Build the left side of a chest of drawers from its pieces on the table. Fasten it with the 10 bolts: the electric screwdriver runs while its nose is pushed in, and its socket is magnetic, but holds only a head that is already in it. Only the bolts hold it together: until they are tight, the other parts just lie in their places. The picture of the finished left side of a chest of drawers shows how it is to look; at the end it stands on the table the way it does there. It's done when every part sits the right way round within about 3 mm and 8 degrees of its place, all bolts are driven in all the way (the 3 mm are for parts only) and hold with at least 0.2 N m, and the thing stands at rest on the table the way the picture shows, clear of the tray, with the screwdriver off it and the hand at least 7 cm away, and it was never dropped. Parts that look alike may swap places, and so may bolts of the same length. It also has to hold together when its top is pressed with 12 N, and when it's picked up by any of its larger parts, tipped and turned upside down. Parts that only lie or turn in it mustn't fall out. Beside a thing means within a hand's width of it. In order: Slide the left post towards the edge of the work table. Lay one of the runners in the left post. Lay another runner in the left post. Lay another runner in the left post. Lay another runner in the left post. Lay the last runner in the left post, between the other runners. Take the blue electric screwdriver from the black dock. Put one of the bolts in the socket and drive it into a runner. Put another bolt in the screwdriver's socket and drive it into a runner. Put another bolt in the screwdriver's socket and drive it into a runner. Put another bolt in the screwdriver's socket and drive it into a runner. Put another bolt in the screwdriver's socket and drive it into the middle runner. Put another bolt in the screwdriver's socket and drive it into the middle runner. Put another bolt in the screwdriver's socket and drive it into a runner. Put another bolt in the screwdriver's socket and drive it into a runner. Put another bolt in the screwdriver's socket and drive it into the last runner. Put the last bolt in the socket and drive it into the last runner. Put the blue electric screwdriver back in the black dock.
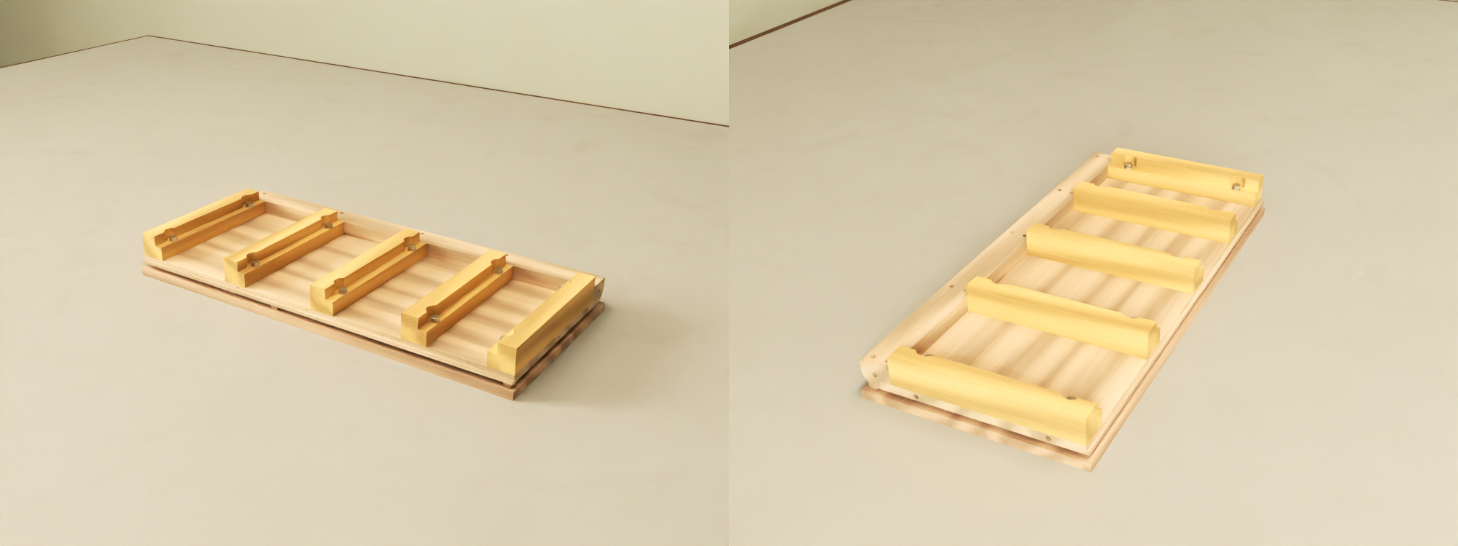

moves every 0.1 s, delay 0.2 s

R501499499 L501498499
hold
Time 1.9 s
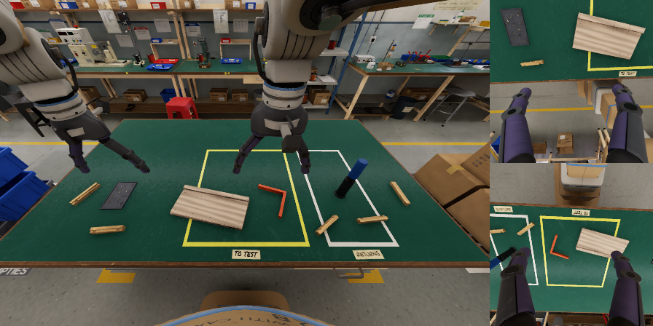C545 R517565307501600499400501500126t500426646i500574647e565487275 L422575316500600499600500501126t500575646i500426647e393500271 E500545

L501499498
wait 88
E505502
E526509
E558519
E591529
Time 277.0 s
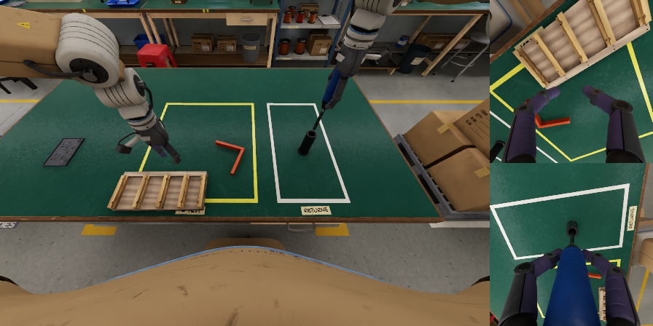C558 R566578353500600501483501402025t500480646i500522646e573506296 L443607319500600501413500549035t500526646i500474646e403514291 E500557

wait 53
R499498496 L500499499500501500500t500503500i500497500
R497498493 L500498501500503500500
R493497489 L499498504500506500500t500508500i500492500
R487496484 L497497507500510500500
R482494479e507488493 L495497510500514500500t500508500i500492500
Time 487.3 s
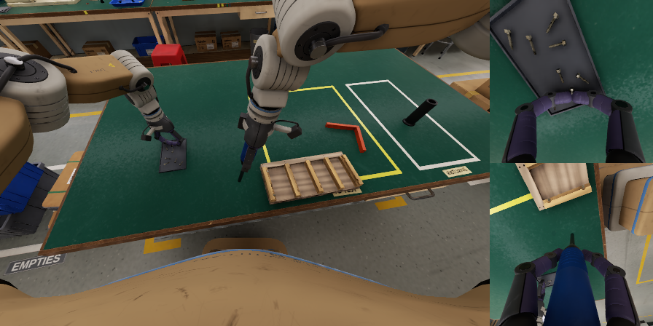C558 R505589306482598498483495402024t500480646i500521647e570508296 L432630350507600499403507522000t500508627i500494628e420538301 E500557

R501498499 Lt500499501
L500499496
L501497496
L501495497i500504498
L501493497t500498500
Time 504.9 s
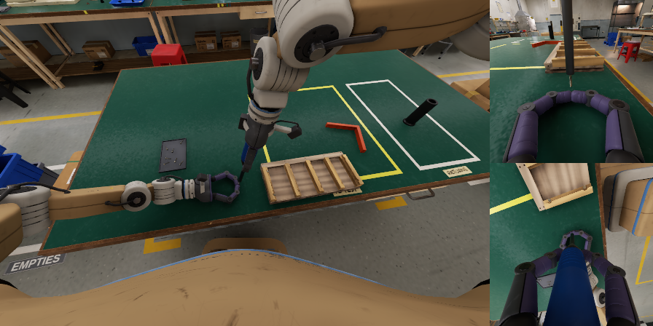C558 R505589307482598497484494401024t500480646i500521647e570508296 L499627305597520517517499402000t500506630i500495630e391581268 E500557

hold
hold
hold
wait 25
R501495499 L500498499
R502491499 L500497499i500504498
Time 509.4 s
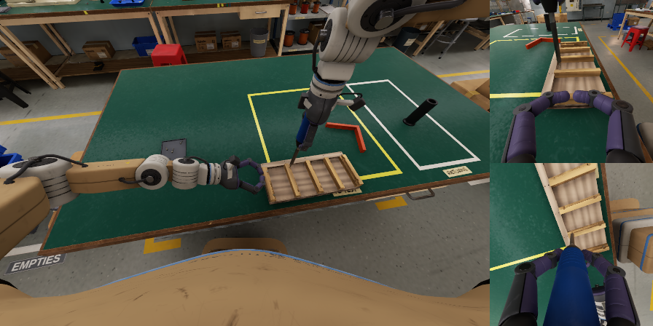C558 R542586320500600501483501402024t500480646i500521647e586501291 L521615309590539517518500402003t500510630i500490631e404575283 E500557

L505502500
L501501499
hold
hold
L500498499
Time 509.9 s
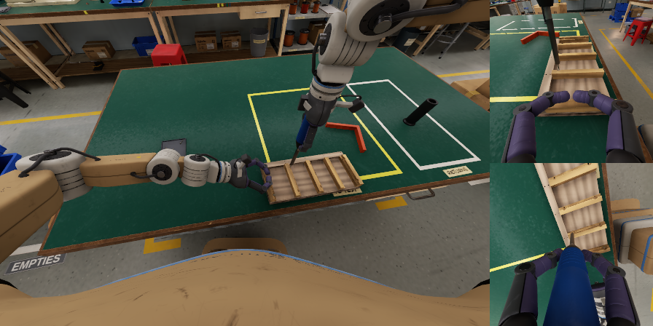C558 R543587320501600501483501402024t500480646i500521647e587501291 L524616309589543516518499402003t500510630i500490631e408575285 E500557

hold
hold
hold
hold
hold
L500499499
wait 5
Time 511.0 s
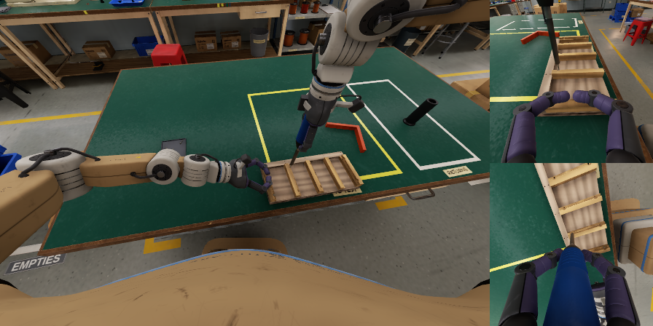C558 R543587320501600501483501402024t500480646i500521647e587501291 L524616309589543516518499402003t500510630i500490631e408575285 E500557

hold
hold
hold
hold
hold
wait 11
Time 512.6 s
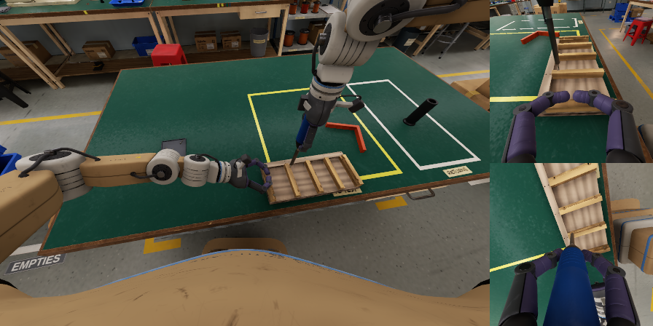C558 R543587320501600501483501402024t500480646i500521647e587501291 L524616309589543516518499402003t500510630i500490631e408575285 E500557

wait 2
R499499498
R499500498
R500500498
R500500499
R500500499
R500500499
R500500499
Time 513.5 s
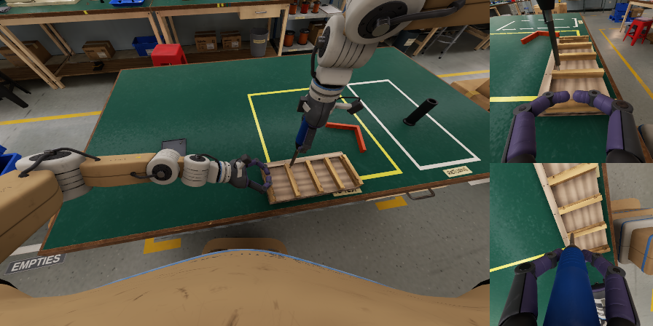C558 R542588320501600501483501402024t500480646i500521647e586502292 L524616309589543516518499402003t500510630i500490631e408575285 E500557

R500501499
R500502499
R500501499
R500501499
hold
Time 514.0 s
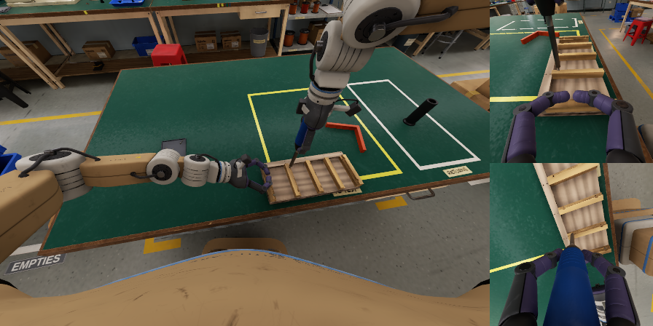C558 R542589320501600501483501402024t500480646i500521647e586503292 L524616309589543516518499402003t500510630i500490631e408575285 E500557

R500499498
hold
hold
hold
hold
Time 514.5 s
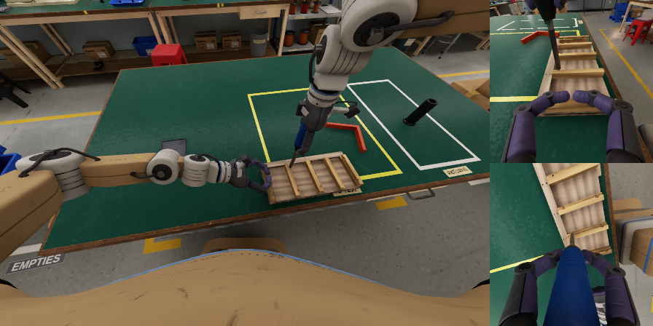C558 R542590320501600501483501402024t500480646i500521647e587503292 L524616309589543516518499402003t500510630i500490631e408575285 E500557

hold
hold
R500498499
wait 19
R500501499
R500504499
R500506499
R500506499
hold
hold
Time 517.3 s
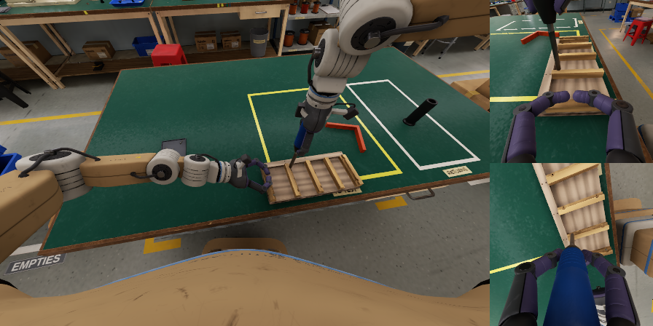C558 R542592321501600501483501402024t500480646i500521647e586504293 L524616309589543516518499402003t500510630i500490631e408575285 E500557

hold
hold
hold
hold
R501503498
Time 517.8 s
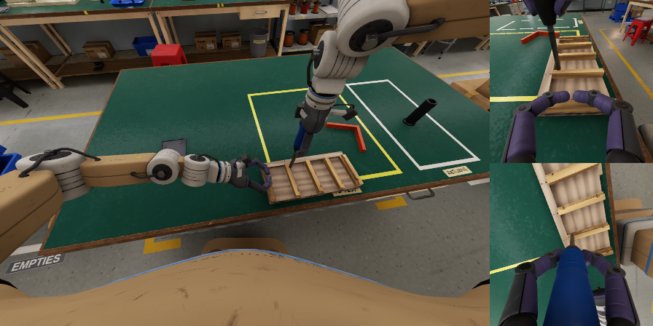C558 R542592321501600501483501402024t500480646i500521647e586504293 L524616309589543516518499402003t500510630i500490631e408575286 E500557

hold
R500503499
R500503499
hold
hold
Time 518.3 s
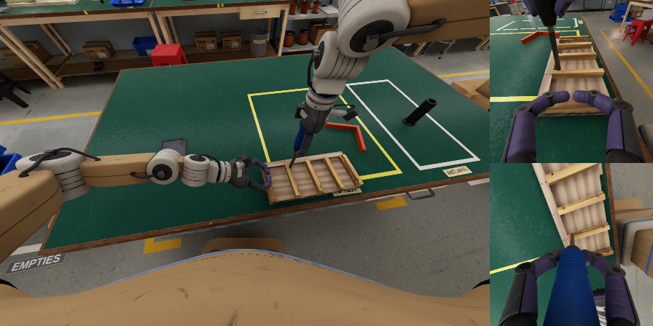C558 R542592321501600501483501402024t500481646i500521647e586505294 L524616309589543516518499402003t500510630i500490631e408575286 E500557

hold
hold
R501503498
hold
R500503499
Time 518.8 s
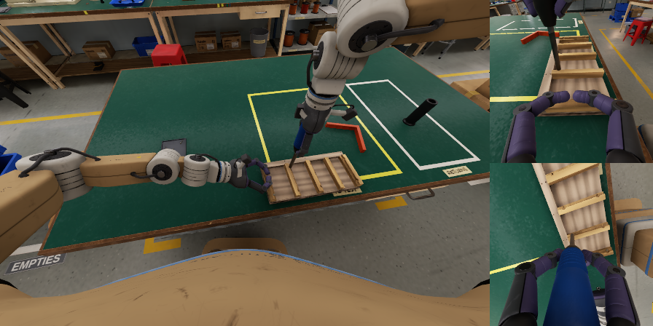C558 R542592321501600501483501402024t500480646i500521647e586505293 L524616309589543516518499402003t500510630i500490631e408575286 E500557

hold
hold
R501504498
hold
hold
